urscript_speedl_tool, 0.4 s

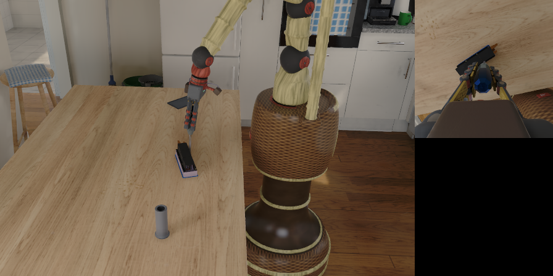R -53 768 1479, -15 99 1, 27 3 96, 29. Base. Camera 944, 1 49 87, 100 -1 0

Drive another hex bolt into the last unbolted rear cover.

speedl(in_tool([-0.001, 0.001, 0.006, 0.00, 0.00, 0.00]), a=5)
rq_move(227)
set_base([0.000, 0.000, 0.000])
